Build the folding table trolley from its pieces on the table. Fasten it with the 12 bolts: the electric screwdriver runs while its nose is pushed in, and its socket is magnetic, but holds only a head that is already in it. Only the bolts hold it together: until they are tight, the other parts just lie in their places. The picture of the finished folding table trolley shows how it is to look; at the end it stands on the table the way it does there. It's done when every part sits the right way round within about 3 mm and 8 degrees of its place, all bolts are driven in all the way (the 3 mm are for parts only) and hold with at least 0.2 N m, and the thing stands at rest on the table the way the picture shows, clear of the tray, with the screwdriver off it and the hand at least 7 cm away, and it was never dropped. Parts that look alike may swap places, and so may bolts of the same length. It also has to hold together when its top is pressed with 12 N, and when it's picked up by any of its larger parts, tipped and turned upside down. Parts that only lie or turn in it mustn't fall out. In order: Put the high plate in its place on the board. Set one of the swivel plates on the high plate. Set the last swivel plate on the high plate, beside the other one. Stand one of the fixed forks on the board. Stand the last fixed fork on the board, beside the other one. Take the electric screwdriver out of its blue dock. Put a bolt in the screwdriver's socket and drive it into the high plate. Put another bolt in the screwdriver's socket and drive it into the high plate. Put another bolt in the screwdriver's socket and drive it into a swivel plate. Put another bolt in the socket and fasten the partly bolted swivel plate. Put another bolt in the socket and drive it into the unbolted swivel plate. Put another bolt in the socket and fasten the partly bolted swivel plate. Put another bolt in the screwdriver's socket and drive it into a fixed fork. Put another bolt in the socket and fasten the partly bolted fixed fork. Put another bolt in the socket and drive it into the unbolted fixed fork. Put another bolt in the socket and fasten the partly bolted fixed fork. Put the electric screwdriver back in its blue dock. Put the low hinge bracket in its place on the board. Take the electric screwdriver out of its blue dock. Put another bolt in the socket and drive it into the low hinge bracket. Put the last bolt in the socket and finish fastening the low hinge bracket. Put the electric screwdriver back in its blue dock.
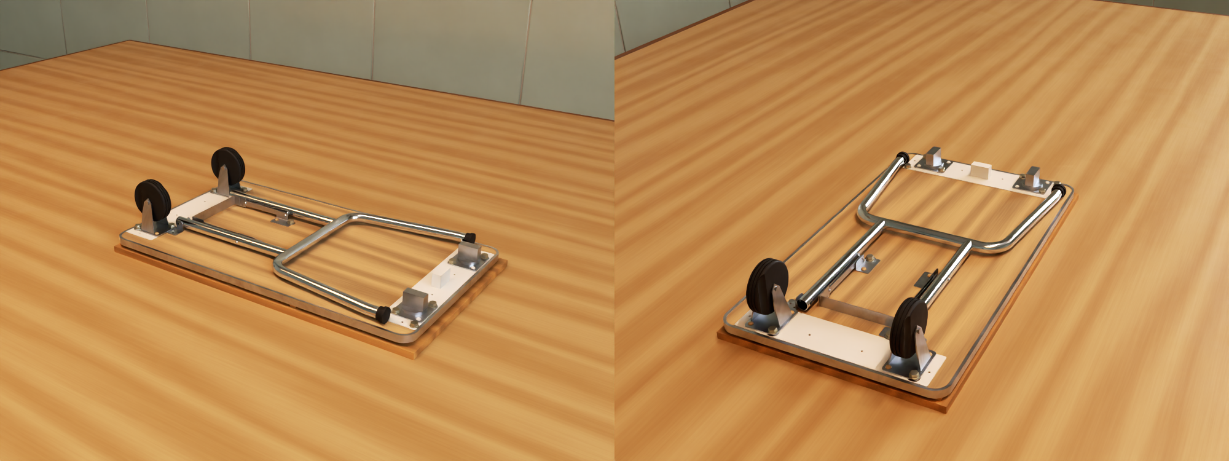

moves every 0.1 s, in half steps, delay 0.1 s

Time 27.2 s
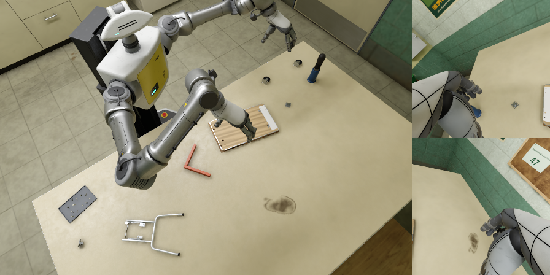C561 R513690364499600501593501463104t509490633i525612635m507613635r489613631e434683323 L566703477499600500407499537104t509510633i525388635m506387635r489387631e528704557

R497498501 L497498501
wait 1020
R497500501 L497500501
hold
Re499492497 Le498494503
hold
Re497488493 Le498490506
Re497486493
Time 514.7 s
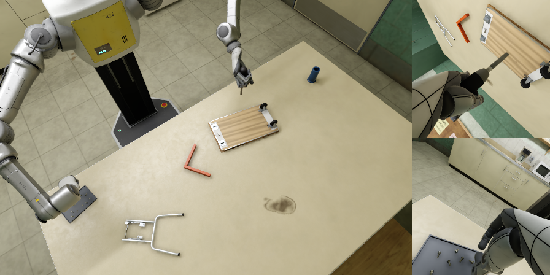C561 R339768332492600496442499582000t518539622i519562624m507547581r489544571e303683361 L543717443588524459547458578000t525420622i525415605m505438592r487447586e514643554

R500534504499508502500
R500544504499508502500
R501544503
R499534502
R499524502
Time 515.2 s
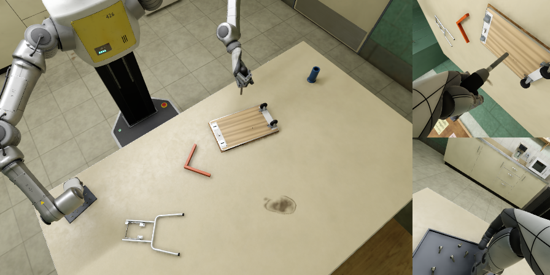C561 R339777332491600496446498584000t518539622i519562624m507547581r489544571e306688361 L543717443588524459547458578000t525420622i525415605m505438592r487447586e514643554

R499512502
hold
R499500502
Rt500503500i500498500
Rt501505500i500496500
hold
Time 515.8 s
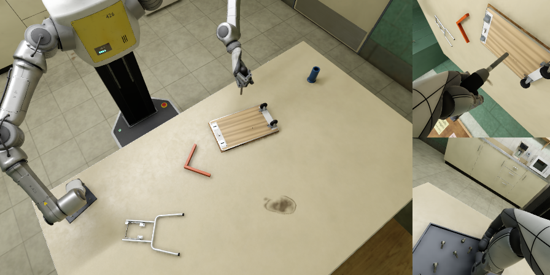C561 R339780332491600496446499584000t518540622i519561623m507547580r489544571e307690361 L543717443588524459547459578000t525420622i525415605m505438592r487447586e514643554

Rt501505500i501496500
Rt500501500i500499500
Rt500503499i500498499m500500498r500500498
Ri500498499m500500496r500500497
Rt500503499r500500497
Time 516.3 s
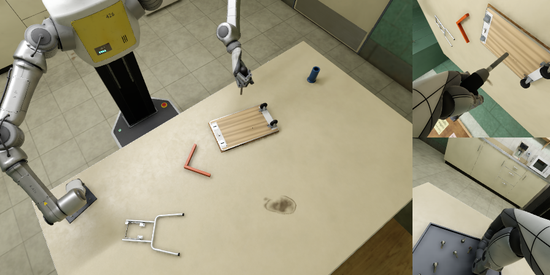C561 R339780332491600496446499584000t519545622i520557623m507547580r489544571e307690361 L543717443588524459547458578000t525420622i525415605m505438592r487447586e514643554

Rm500500497r500500497
Rm500500497r500501497
hold
hold
hold
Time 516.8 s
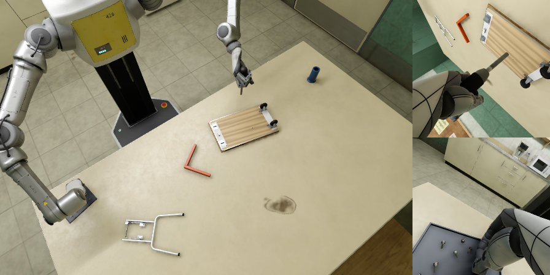C561 R339780332491600496446499584000t519545622i520557623m507547574r489545566e307690361 L543717443588524459547458578000t525420622i525415605m505438592r487447586e514643554

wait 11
Rt500503499
Rt500503499
Rt500503499
Rt500502499
hold
hold
Rt500503499
Rt500503499
Rt500503499
hold
Rt499503499
Rt499503499
Rt499503499
Rt499503499
Rt499503499
Rt499502499
Rt499502499
Rt499503499
Rt499503499
Rt499503499
Rt499503499
Rt499503499
Rt499503499
Rt499502499
Rt499502499
Rt499503499
Rt499503499
Rt499503499
Rt499503499
Rt499503499
Rt499503499
Rt499503499
Rt499502499
R499494502t499502499 L497498498
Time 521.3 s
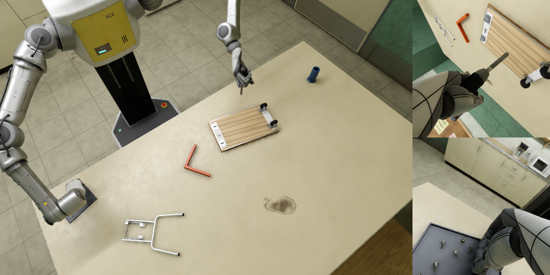C561 R339780332491600496446499584000t519545622i520557623m507547574r489545566e307690361 L543717443588524459547458578000t525420622i525415605m505438592r487447586e514643554

R498476503t499503499 L487506482503500502500
R504458505500502500500t499503499 L477514462508500503500m500502497
R527450513501510498500t499503499 L471522441519498507500
R554450523502518497500t499502499 L468526427533494512500
R571458526502520497500t499502499 L465524418542492515500e521474359
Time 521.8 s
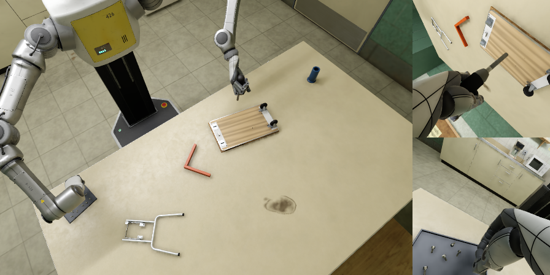C561 R344771334492600496450499587000t519545622i520557623m507547574r489545566e306687361 L538722433588531463548452574000t525420622i525415605m505439592r487448586e518643543

R579468529502520497500t499502499 L461524416548490518500r500501497e511470346
R584476535502520497500t499502499 L461528416549488520500
R588482537502520494500t499502499 L463528412546484520500e478470322
R588486537502518494500t499502499 L464526411543480522500r500501497
R586484536502518497500t499502499 L464526408536476525500
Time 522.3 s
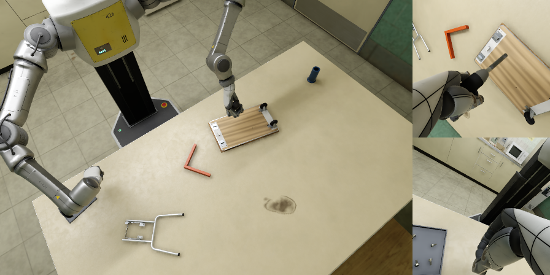C561 R367765343495600498468500595000t519545622i520557623m507547574r489545566e313687359 L530732411583555492550432554000t525420622i525415605m505439592r487448586e519636502

R586484536500518496500t499502499 L465522406527474529500
R585488538500518496500t499502499 L464524408517474532500r500501497
R585488538500518496500t499503499 L463524412505476537500
R588486537500518496500t499503499 L465524418493476541500
R588486537500518496500t499502499 L467526425481476545500r500501496
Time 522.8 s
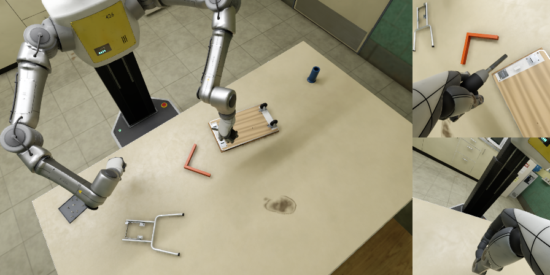C561 R391761352498600500484500599000t519545622i520557623m507547574r489545566e325691359 L520740387563575520557438554000t525420622i525415605m505439592r487449585e506639466

R588486537499518494500t499502499 L468528432470478547500
R588486537499516494500t499502499 L470526443462482549500
R589486535500516496500t499502499 L474524452458486551500
R588486533500518496500t499502499 L475522465457492549500m500502497e524586532
R588486530499518494500t499502499e561502508 L474520474459494542500
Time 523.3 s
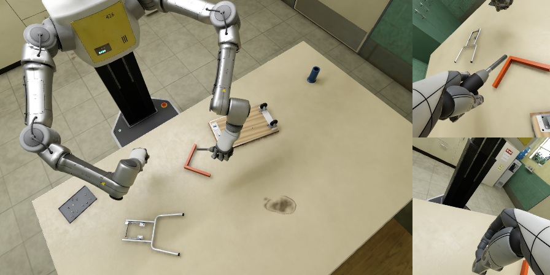C561 R416758361500600500500500600000t519545622i520557623m507547574r489545566e339694360 L509749368520598501564486575000t525420622i525415605m505439592r487450584e508658465

R587486532499518494500t499502499 L470514483464496538500
R585482531499516494500t499502499 L469510492471498531500
R579486529499516494500t499502499 L463514502481500519500
R575484524499516494500t499503499 L460510507490500508500r500501497
R566484519498514496500t499503499 L461506509
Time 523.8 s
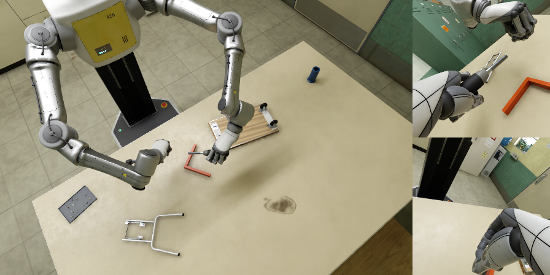C561 R440755369503600499516500599000t519545622i520557623m507547574r489545566e355694363 L499754364494597477562522576000t525420622i525415605m505439592r487450584e512676473

R560482514498512496500t499502499 L470504507
R550480511498510496500t499502499 L482500505r500501496
R539480506498508496500t499502499
R529478502t499502499
R519482500t499502499
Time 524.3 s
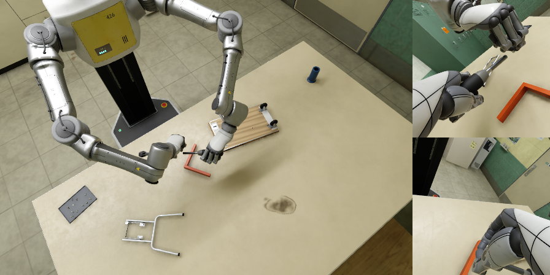C561 R454750371505600498526501597000t519545622i520557623m507547574r489545566e367692366 L494755365494597476562523575000t525420622i525415605m505440591r487450584e513676475

R507488500t499502499
Rt499502499
Rt499502499
Rt499502499
Rt499502499
